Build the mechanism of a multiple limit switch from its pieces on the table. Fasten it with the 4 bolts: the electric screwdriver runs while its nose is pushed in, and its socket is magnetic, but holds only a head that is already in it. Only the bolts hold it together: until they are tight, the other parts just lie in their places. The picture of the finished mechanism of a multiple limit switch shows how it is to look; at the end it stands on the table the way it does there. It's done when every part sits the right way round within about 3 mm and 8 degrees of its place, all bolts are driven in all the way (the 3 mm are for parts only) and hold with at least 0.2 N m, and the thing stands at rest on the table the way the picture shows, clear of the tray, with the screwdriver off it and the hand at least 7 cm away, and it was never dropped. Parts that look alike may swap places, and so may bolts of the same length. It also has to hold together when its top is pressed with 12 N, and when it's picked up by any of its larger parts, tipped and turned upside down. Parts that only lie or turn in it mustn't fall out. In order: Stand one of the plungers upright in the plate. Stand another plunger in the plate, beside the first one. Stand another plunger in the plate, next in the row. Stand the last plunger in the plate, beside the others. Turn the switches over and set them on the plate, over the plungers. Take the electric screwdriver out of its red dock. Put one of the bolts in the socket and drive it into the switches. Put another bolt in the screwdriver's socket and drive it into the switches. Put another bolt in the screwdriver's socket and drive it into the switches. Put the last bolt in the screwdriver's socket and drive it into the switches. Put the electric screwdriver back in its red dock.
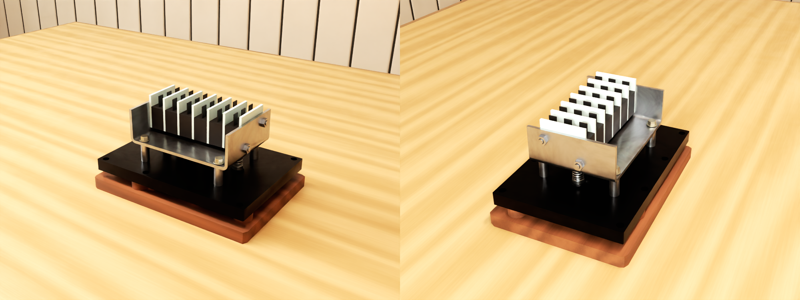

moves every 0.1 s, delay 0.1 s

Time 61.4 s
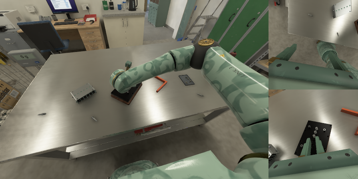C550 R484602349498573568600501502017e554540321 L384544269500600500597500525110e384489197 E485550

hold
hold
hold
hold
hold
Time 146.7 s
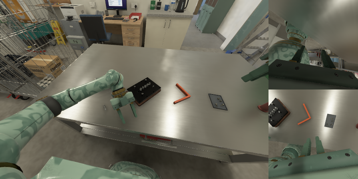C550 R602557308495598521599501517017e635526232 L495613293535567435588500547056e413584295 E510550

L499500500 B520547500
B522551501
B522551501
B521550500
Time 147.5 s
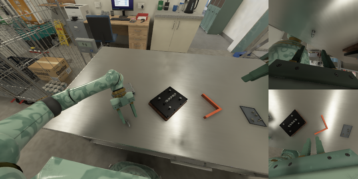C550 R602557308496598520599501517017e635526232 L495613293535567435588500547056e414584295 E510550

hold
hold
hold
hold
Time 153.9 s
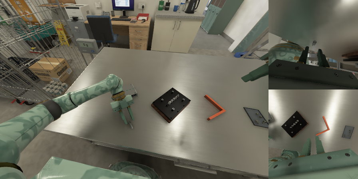C550 R602557308496598520599501517017e633526233 L494621293536567435587500548031e411587293 E510550

L500512499
L500507499
L500503500
hold
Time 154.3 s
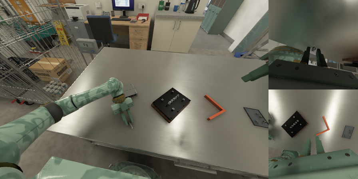C550 R602557308496598520599501517017e633526233 L494626293536567435588500548022e412590292 E510550

hold
L500499499500500500478
hold
L500500500
hold
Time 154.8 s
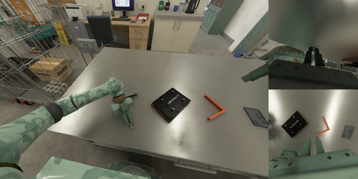C550 R602557308496598520599501517017e633526233 L494626293536567435588500548011e412589292 E510550

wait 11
L500497500
L500491499
L502487500503503501500e503495506
L506486503507508503500
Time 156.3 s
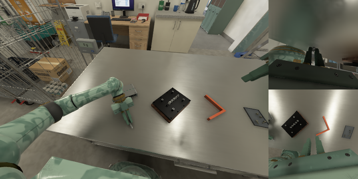C550 R602557308496598520599501517017e633526233 L494624293536567435588500548011e412589292 E510550

L512487505512513505500
L515490508516518506500
L518492510518521506500
L519493511520521505500e538484518
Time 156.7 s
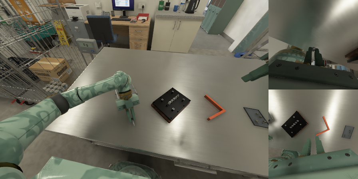C550 R602557308496598520599501517017e633526233 L499619296516581444596499527011e425581303 E510550

L520493510521521503500
L521493510521521501500
L521493512520521499500
L521492513520521497500
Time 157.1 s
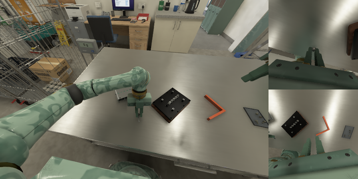C550 R602557308496598520599501517017e633526233 L509616301498595470600500494011e440575308 E510550

L522492512520521496500e522501499
L523492511520521494500
L524492511519521493500
L524491511519521491500
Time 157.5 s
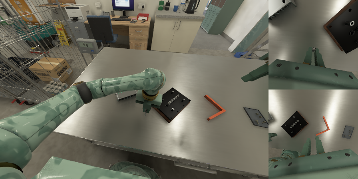C550 R602557308496598520599501517017e633526233 L517613306499600496594499466011e447575307 E510550

L525490510518521489500e510523485
L527490509517521488500
L527490509516521487500
L527489509515521485500
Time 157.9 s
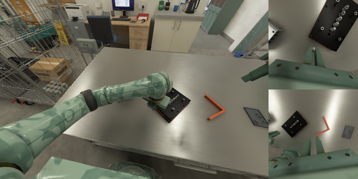C550 R602557308496598520599501517017e633526233 L529609310517596520578499437011e453584301 E510550

L527489508514521484500
L527490507513521483500
L524492506511519483500
L519496505509517485500
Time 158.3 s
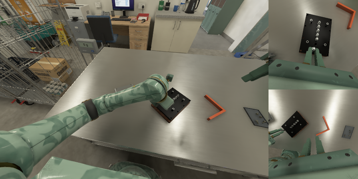C550 R602557308496598520599501517017e633526233 L541604314546584529554500416011e452591296 E510550

L513502503506512489500
L506509501
L501510499500501498500
hold
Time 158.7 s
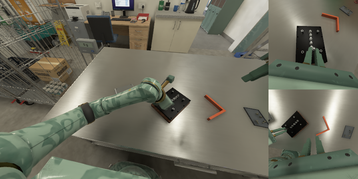C550 R602557308496598520599501517017e633526233 L547605315563573527538501408011e447595293 E510550

hold
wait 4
L500500499
hold
hold
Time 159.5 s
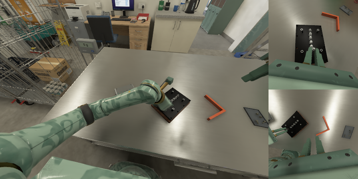C550 R602557308496598520599501517017e633526233 L547607315563573526538500407011e447595292 E510550

hold
L500501500
L499503501
L499505501499500500500
L499505500
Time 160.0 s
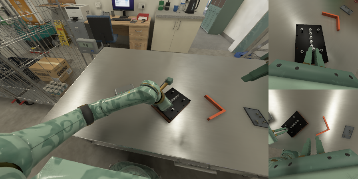C550 R602557308496598520599501517017e633526233 L547608316563573526538500407011e446596292 E510550

L499505499
L500505499
L500505499
L500504499
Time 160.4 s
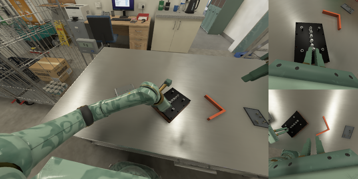C550 R602557308496598520599501517017e633526233 L547610316563573525538499407011e446596291 E510550

L500504500
L500505500
L500505499
L500506499
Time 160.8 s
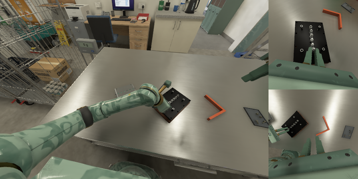C550 R602557308496598520599501517017e633526233 L547613316563573526538500407011e445597291 E510550

L500505499
L500504499
L500504499
L500503500
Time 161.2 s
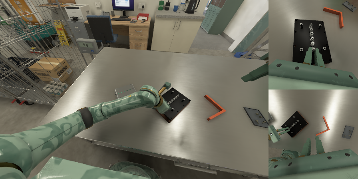C550 R602557308496598520599501517017e633526233 L547615315563573526538500408011e445598290 E510550

L500502500
L499502499
L499502499
hold
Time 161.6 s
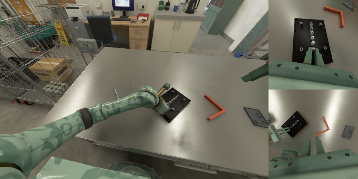C550 R602557308496598520599501517017e633526233 L547616316564573526538500408011e445598289 E510550

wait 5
L499501499500500501514
L499501499500500501506
hold
L500500500
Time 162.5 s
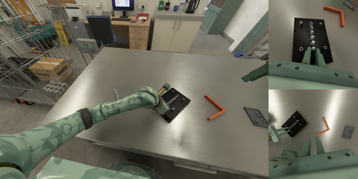C550 R602557308496598520599501517017e633526233 L547616315563573526538500408017e445598289 E510550

L500499500
L497496498
L494492497
L490486496
L488481495
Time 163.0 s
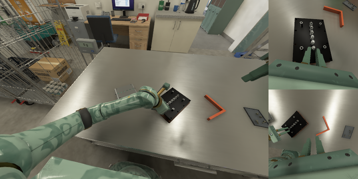C550 R602557308496598520599501517017e633526233 L546615315563573526538500407017e444598289 E510550

L490478496
L493477498
L495481499
L497487499
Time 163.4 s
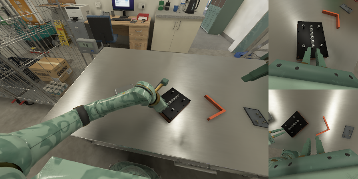C550 R602557308496598520599501517017e633526233 L541606313563573526538500408017e442596292 E510550

L499493499
hold
hold
hold
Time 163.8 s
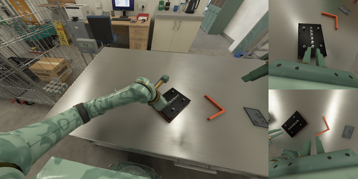C550 R602557308496598520599501517017e633526233 L541602313563573526538500408017e442595294 E510550

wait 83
L499499499500500500540
L496500499499502503540
L492502499498505506540
L487503500496509511540
